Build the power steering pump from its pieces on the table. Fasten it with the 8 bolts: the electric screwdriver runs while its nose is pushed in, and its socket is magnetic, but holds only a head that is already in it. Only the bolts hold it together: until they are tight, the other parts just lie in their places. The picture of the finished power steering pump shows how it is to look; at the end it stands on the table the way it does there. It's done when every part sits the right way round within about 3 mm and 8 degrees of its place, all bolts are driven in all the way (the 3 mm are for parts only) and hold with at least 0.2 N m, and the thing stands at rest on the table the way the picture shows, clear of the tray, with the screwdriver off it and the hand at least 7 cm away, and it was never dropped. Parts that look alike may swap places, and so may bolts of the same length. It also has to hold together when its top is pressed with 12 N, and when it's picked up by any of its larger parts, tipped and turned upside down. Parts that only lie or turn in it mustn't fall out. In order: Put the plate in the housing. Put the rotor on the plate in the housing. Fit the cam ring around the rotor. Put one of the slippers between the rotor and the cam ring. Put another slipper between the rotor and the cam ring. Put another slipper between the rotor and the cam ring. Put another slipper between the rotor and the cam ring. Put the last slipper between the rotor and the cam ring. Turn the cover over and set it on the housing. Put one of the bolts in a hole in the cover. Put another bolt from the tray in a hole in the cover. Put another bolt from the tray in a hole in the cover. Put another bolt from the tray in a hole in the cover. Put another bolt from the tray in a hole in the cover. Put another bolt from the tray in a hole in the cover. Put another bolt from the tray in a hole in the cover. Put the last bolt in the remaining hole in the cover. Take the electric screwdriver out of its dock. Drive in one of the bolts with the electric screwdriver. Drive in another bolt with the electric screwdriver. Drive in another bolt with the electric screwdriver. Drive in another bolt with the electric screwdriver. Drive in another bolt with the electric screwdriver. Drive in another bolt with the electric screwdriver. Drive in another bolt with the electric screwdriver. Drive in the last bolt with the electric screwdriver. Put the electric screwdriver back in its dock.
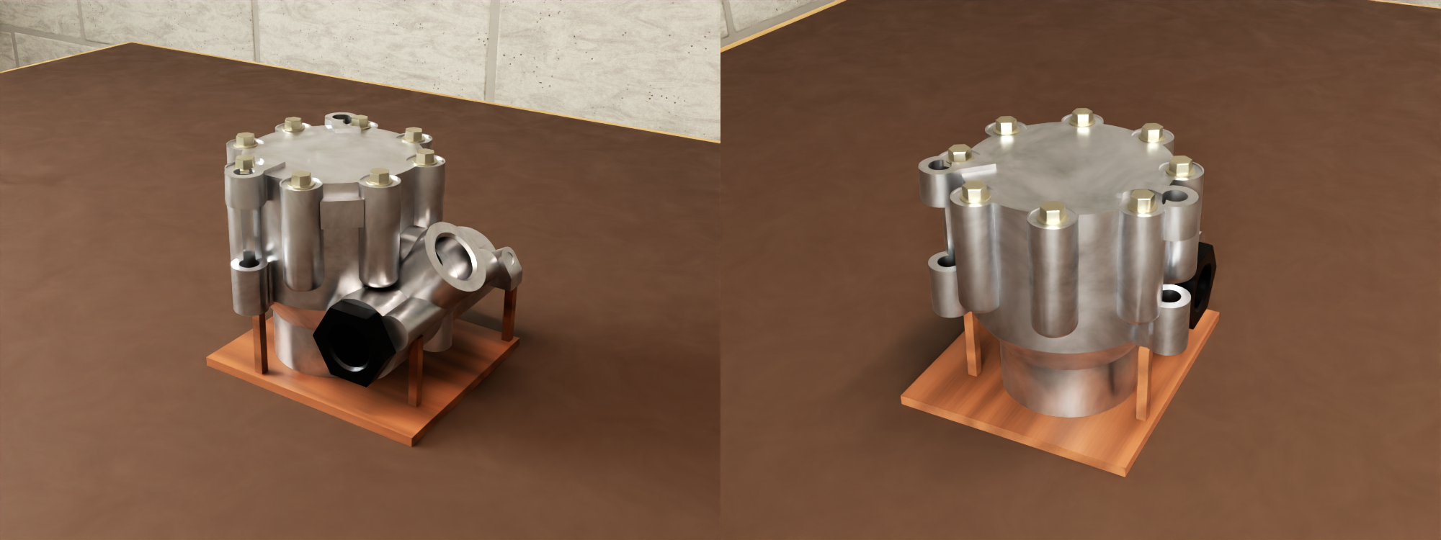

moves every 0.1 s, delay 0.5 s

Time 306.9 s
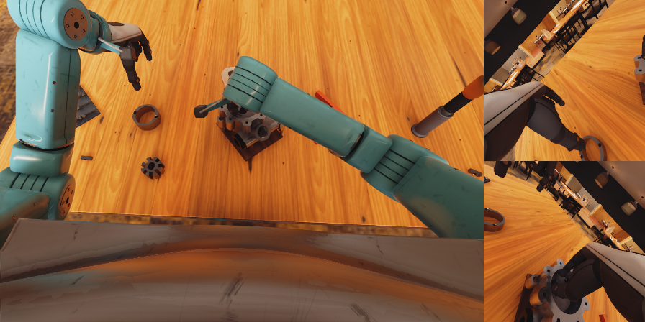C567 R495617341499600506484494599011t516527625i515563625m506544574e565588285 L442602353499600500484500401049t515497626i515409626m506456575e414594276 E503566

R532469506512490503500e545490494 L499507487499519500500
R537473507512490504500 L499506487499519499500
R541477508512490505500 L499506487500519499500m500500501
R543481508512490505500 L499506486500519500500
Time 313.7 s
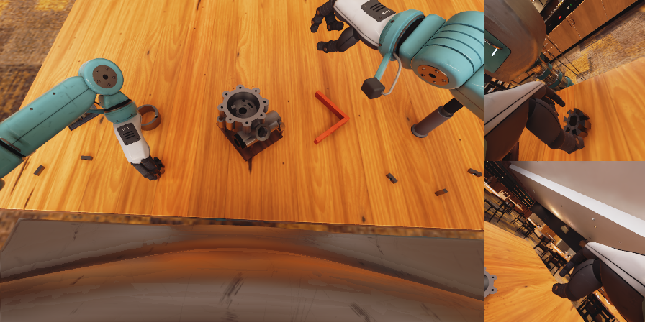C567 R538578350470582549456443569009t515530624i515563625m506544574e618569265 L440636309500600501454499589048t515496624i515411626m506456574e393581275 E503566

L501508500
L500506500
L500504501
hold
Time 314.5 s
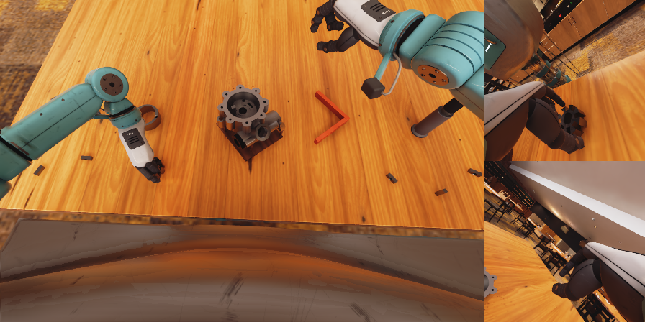C567 R538578350470582549456443569009t515530624i515563625m506544574e618569265 L440642309500600501454499589048t515496624i515411626m506456574e395582275 E503566

Lt500495500i500505500
Lt500496500i500505500
Lt500496500i500505500
Li500505500
Lt500497500i499500500
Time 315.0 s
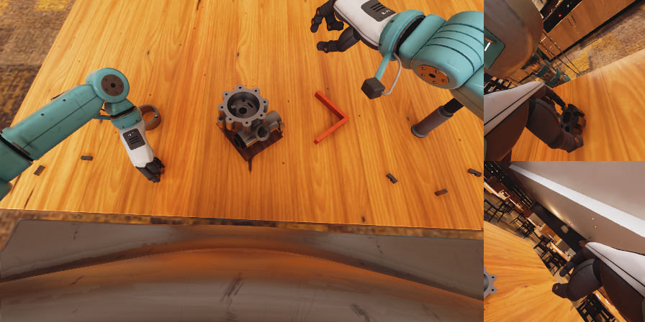C567 R538578350470582549456443569009t515530624i515563625m506544574e618569265 L440642309500600501454499589043t515492624i516413626m506456574e395583275 E503566

Lt500497500
Lt500498500i500503500
Lt501488499i502515498m500500498
Lt502478496i503525495m500500497
Lt502474495i503528494m500500497
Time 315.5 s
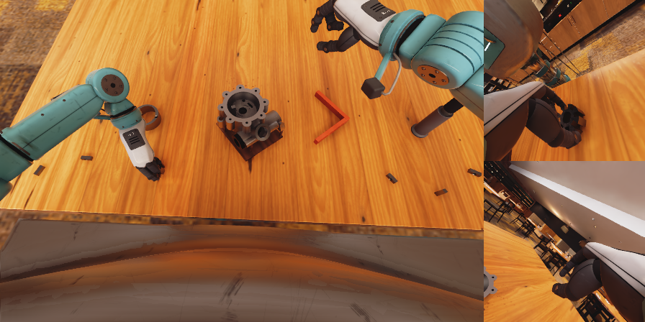C567 R538578350470582549456443569009t515530624i515563625m506544574e618569265 L440642309500600501454499589034t515487624i515418626m506456574e395583275 E503566

Lt502474494m500500497
Lt502472494i503529494m500500497
Lm500500497
Li502529493m500500497
L500498500m500500497
L500495500m500500497
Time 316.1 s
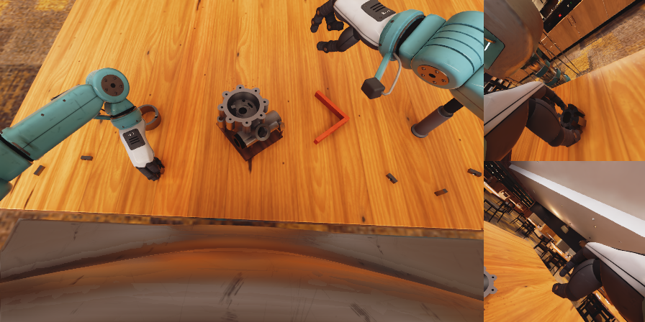C567 R538578350470582549456443569009t515530624i515563625m506544574e618569265 L440642309500600501454499589031t515485624i516421625m506456571e395583275 E503566

L500490500m500500497
L499487500m500500497
L499487500m500499498
L500491500
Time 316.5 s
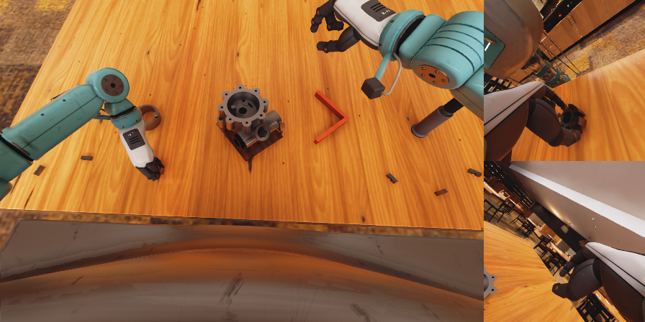C567 R538578350470582549456443569009t515530624i515563625m506544574e618569265 L440642309500600501454499589031t515485624i516421625m506456567e395583275 E503566

L501495500
hold
hold
hold
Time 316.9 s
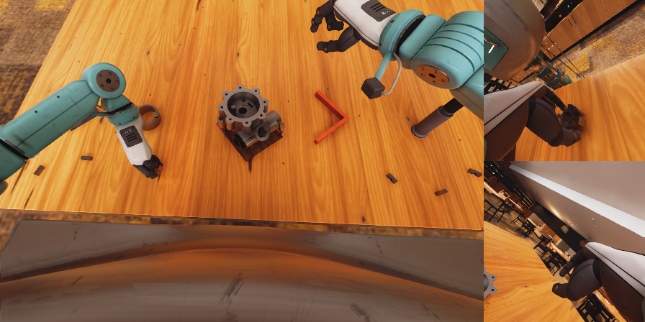C567 R538578350470582549456443569009t515530624i515563625m506544574e618569265 L440638309500600501453499589031t515485624i514421625m506456564e394582275 E503566

hold
hold
Lt501472493
hold
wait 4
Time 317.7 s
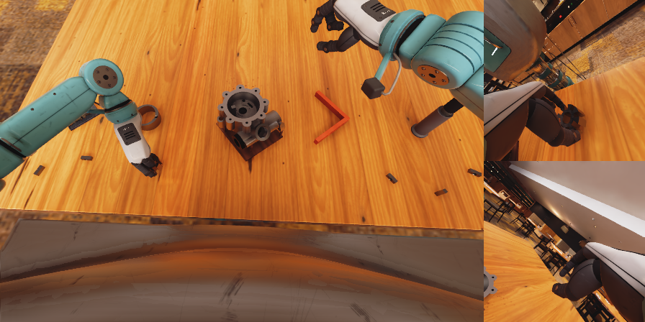C567 R538578350470582549456443569009t515530624i515563625m506544574e618569265 L440637309500600501454499589032t515485624i514421625m506455563e393581275 E503566

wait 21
Lt501472493
hold
hold
Lt501472494
hold
hold
hold
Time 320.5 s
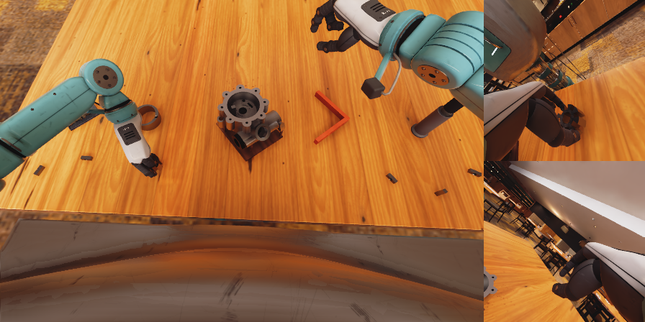C567 R538578350470582549456443569009t515530624i515563625m506544574e618569265 L440637309500600501454499589031t515485624i514421625m506455563e393581275 E503566

hold
hold
hold
hold
